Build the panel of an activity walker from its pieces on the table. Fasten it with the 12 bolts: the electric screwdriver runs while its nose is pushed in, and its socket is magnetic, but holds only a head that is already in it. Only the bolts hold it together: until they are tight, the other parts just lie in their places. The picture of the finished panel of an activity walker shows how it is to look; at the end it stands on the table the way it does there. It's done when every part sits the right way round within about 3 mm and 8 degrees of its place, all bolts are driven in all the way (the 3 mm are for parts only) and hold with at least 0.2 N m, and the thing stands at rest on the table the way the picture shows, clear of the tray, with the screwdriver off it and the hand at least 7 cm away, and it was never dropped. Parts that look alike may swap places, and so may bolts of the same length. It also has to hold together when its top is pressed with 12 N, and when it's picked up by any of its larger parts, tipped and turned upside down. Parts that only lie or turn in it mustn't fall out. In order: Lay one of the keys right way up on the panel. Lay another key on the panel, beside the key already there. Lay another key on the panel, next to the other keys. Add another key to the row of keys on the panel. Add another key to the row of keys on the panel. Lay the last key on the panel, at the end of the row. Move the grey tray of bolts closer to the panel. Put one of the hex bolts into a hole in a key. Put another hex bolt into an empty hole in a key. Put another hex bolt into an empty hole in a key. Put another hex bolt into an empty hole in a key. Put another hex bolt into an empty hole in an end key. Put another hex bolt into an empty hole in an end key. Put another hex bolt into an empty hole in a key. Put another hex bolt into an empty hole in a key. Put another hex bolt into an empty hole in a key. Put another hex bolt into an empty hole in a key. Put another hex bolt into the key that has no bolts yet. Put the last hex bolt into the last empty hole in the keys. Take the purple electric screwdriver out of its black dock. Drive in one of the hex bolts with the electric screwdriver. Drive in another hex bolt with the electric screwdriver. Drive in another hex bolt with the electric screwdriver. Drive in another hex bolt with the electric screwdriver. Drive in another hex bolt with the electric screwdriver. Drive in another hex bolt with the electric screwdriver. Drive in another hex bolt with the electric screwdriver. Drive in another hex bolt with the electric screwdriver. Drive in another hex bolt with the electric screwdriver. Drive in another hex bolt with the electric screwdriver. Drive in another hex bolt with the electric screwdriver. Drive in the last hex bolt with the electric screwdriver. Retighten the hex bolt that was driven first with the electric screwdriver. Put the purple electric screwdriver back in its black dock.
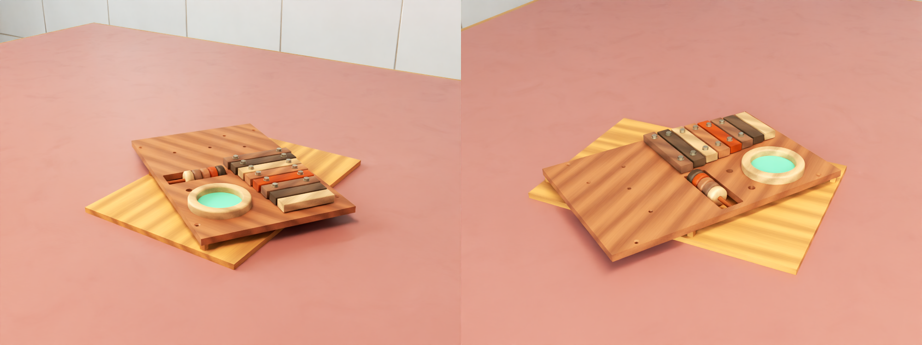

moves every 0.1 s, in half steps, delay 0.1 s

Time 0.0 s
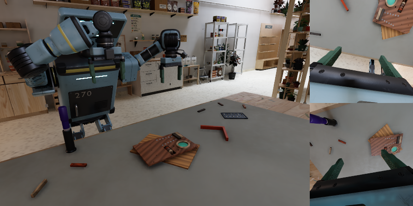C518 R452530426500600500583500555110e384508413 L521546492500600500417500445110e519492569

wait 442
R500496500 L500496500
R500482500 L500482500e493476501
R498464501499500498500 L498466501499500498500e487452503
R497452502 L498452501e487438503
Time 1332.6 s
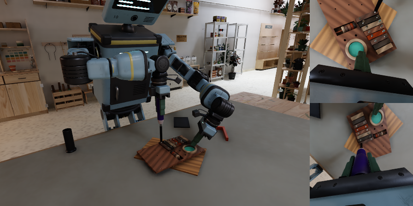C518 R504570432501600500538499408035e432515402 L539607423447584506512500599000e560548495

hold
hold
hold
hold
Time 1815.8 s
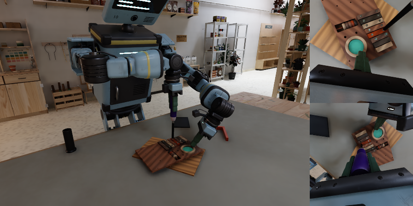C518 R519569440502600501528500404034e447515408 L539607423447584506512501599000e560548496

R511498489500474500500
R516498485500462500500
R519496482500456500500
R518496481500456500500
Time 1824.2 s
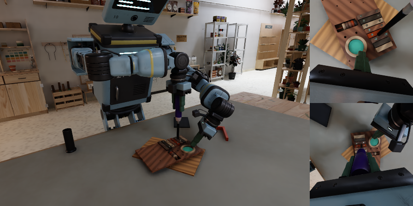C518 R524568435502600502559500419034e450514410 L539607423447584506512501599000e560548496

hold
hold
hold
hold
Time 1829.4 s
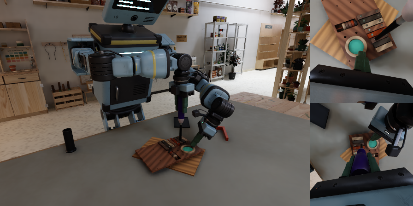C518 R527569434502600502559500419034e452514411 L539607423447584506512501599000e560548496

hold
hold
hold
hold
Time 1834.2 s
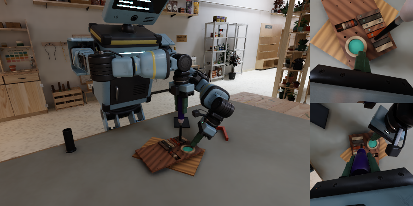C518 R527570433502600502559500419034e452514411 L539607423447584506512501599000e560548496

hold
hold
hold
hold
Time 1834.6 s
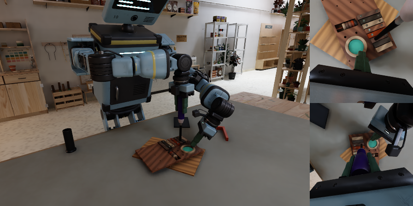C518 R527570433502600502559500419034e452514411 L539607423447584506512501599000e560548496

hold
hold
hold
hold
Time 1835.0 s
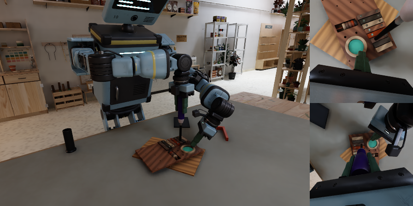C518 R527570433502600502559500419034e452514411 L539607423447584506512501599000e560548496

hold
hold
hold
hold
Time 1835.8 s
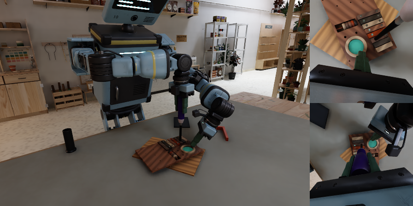C518 R527570433502600502559500419034e452514411 L539607423447584506512501599000e560548496

hold
hold
hold
hold
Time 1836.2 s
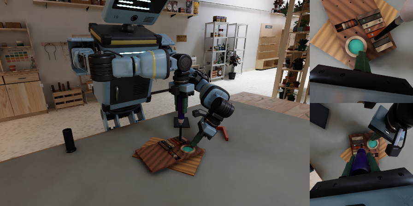C518 R527570433502600502559500419034e452514411 L539607423447584506512501599000e560548496

hold
hold
hold
hold
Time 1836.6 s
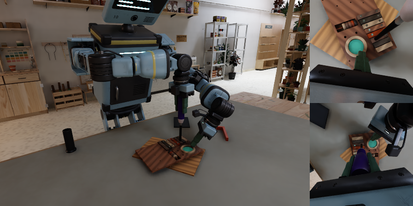C518 R527570433502600502559500419034e452514411 L539607423447584506512501599000e560548496

hold
hold
hold
hold
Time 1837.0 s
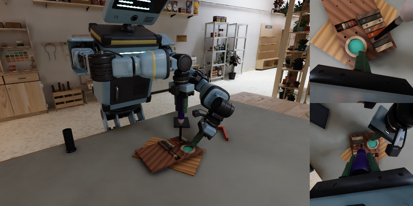C518 R527570433502600502559500419034e452514411 L539607423447584506512501599000e560548496

hold
hold
hold
hold
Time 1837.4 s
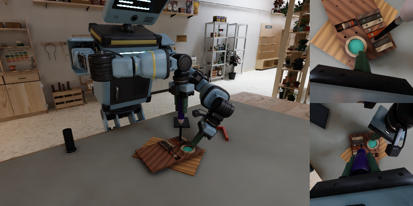C518 R527570433502600502559500419034e452514411 L539607423447584506512501599000e560548496

hold
hold
hold
hold
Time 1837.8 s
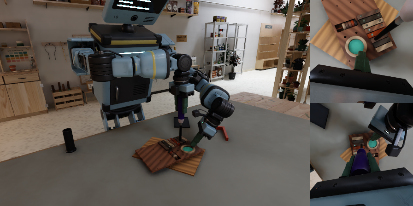C518 R527570433502600502559500419034e452514411 L539607423447584506512501599000e560548496

hold
hold
hold
R500502497
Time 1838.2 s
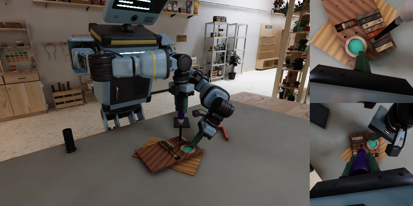C518 R527570433502600502559500419034e452514411 L539607423447584506512501599000e560548496

hold
hold
R500506500
R500508500
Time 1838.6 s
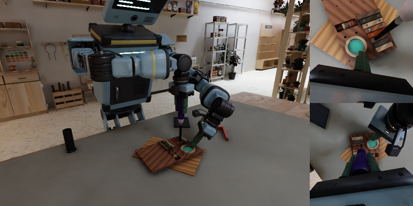C518 R527570433502600502559500419034e452514411 L539607423447584506512501599000e560548496

R502510499
hold
R502508499
hold
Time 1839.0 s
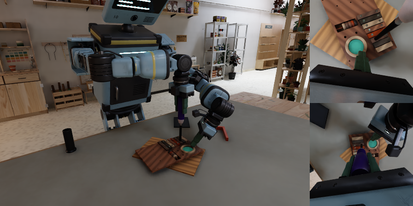C518 R527570433502600502559500419034e452515411 L539607423447584506512501599000e560548496

hold
hold
R500508500
hold
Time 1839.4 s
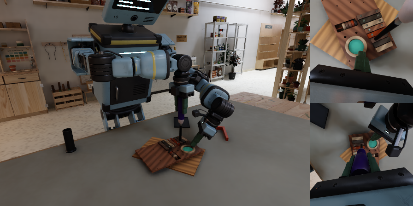C518 R527570433502600502559500419034e452515411 L539607423447584506512501599000e560548496

R500508497
R500508497
hold
hold
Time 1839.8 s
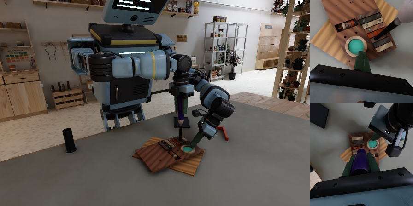C518 R527570433502600502559500419034e452515411 L539607423447585506512501599000e560548496

hold
hold
R502508499
hold
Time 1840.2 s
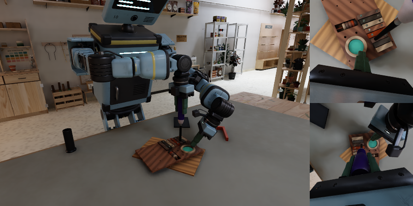C518 R527570433502600502559500419034e452515411 L539607423447585506512501599000e560548496

hold
R500508500
hold
hold
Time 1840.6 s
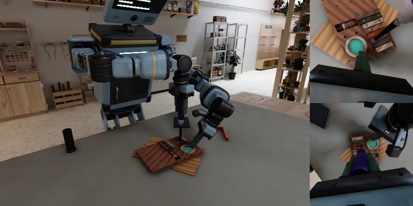C518 R527571434502600501559500419034e452515411 L539607423447585506512501599000e560548496

R500508497
hold
R502508499
hold
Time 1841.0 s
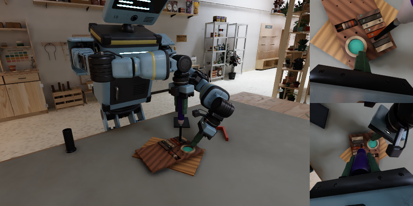C518 R527571433502600502559500419034e452515411 L539607423447585506512501599000e560548496

hold
R502508499
hold
R499508498
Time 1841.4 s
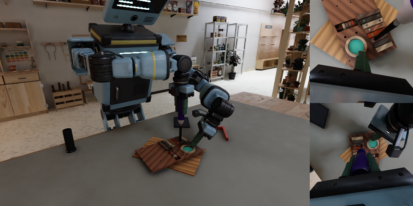C518 R527571433502600502559500419034e452515411 L539607423447585506512501599000e560548496

hold
hold
R502508499
hold
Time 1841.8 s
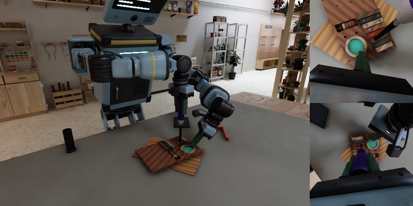C518 R527571433502600502559500419034e452515411 L539607423447585506512501599000e560548496

hold
R500508500
R500510500
hold
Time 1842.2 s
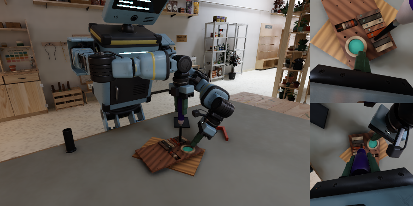C518 R527571434502600501559500419034e452515411 L539607423447585506512501599000e560548496

hold
hold
hold
hold
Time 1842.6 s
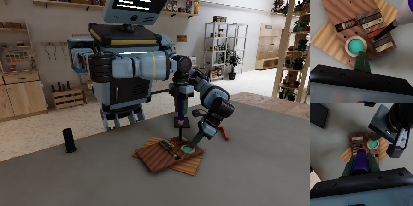C518 R527571434502600501559500419034e452515411 L539607423447585506512501599000e560548496

hold
R502508499
hold
R502510499
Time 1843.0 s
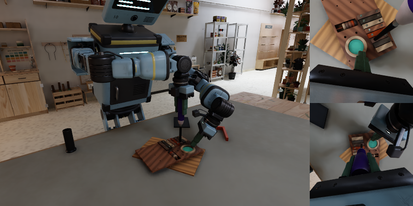C518 R527571433502600502559500419034e452515411 L539607423447585506512501599000e560548496

hold
hold
hold
hold
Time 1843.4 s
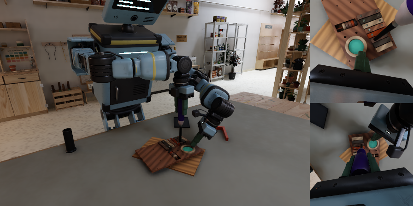C518 R527572433502600502559500419034e452515411 L539607423447585506512501599000e560548496

hold
hold
hold
hold
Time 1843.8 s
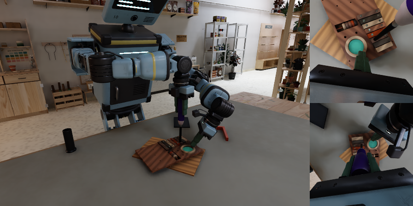C518 R527572433502600502559500419034e452515411 L539607423447585506512501599000e560548496

hold
R502510499
hold
hold
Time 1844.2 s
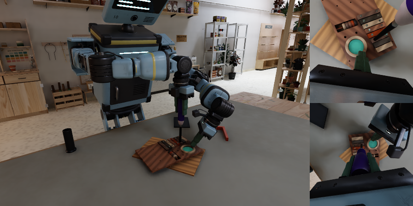C518 R527572433502600502559500420034e452516411 L539607423447585506512501599000e560548496

hold
R502506499
R500502500
R500500500
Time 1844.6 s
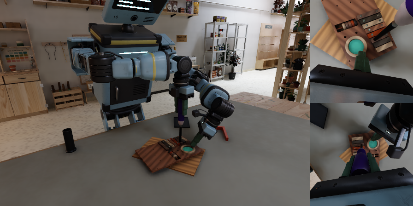C518 R527572433502600502559500420034e452515411 L539607423447585506512501599000e560548496

R502500499
hold
hold
hold
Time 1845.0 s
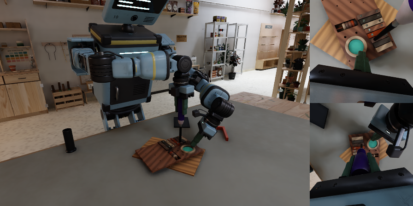C518 R527571433502600502559500419034e452515411 L539607423447584506512501599000e560548496

hold
hold
hold
hold
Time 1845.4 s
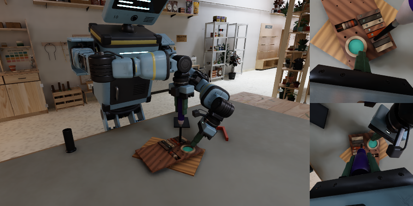C518 R527571433502600502559500419034e452515411 L539607423447584506512501599000e560548496

hold
hold
hold
hold
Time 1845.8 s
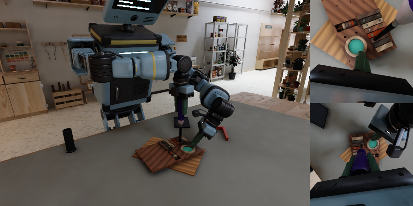C518 R527571433502600501559500419034e452515411 L539607423447584506512501599000e560548496

hold
hold
hold
hold
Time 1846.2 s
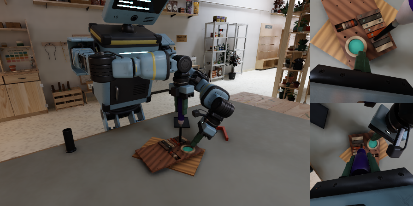C518 R527571433502600501559500419034e452515411 L539607423447584506512501599000e560548496

hold
hold
hold
hold
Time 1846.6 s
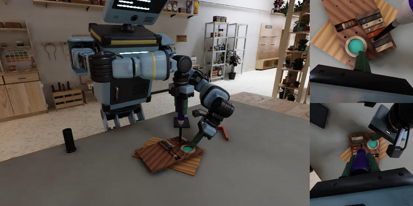C518 R527571433502600501559500419034e452515411 L539607423447584506512501599000e560548496

hold
hold
hold
hold
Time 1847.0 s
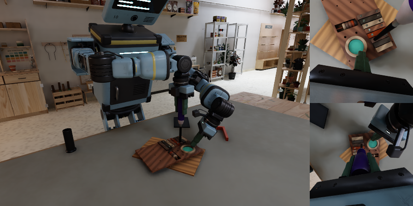C518 R527571433502600501559500419034e452515411 L539607423447584506512501599000e560548496

hold
hold
hold
hold
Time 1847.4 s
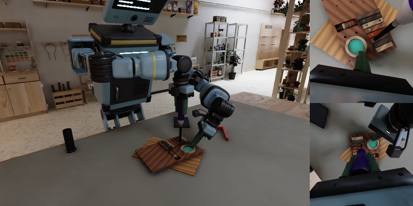C518 R527571433502600501559500419034e452515411 L539607423447584506512501599000e560548496

hold
hold
hold
hold
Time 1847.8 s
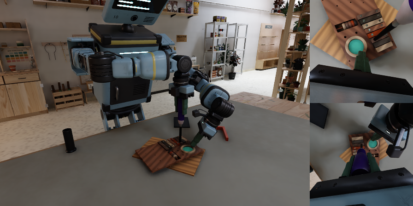C518 R527571433502600501559500419034e452515411 L539607423447584506512501599000e560548496

hold
hold
hold
hold
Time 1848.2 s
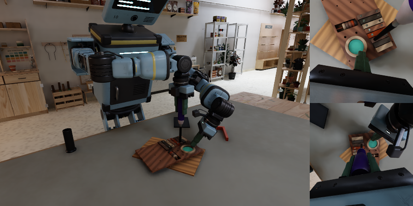C518 R527571433502600501559500419034e452515411 L539607423447584506512501599000e560548496

hold
hold
hold
hold
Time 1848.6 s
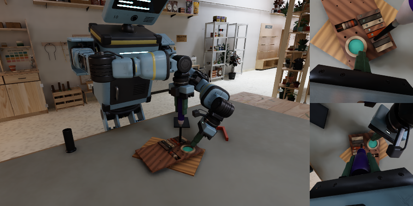C518 R527571433502600501559500419034e452515411 L539607423447584506512501599000e560548496

hold
hold
hold
hold
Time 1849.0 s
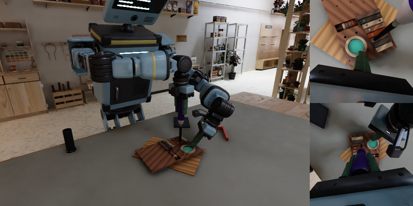C518 R527571433502600501559500419034e452515411 L539607423447584506512501599000e560548496

hold
hold
hold
hold
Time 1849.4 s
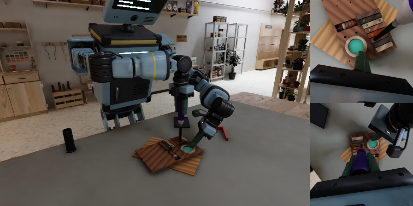C518 R527571433502600501559500419034e452515411 L539607423447584506512501599000e560548496

R500500497
R500498497
R502496499
R502494499
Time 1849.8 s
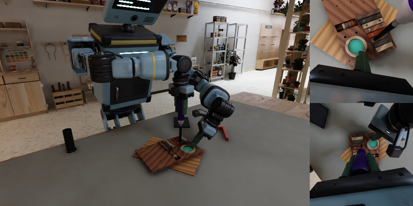C518 R527571433502600502559500419034e452515411 L539607423447584506512501599000e560548496

R502490499
R502488499
R500490500
R495494504500496500500
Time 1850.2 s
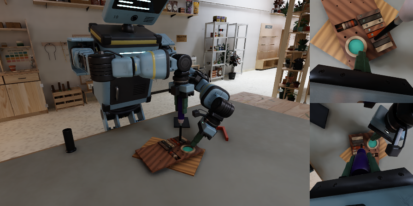C518 R527569433502600502559500419034e452514411 L539607423447584506512501599000e560548496

R491496507500492500500
R484496515501486502500
R481494521501480502500
R482496516500482500500
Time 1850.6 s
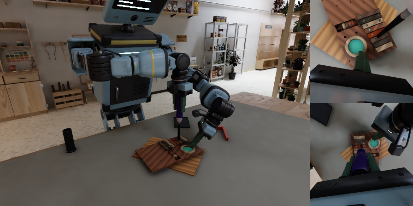C518 R525568436502600502564500423034e451514410 L539607423447584506512501599000e560548496

R487498510500490500500e492492493
hold
R498498501501498502500
hold
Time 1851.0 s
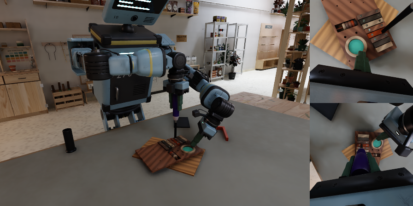C518 R522568438501600502571500429034e449513409 L539607423447584506512501599000e560548496

hold
hold
hold
hold
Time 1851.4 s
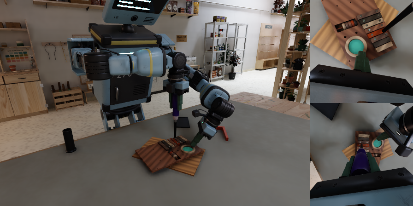C518 R522568438501600502571501430034e449513409 L539607423447584506512501599000e560548496

hold
hold
hold
R502500499
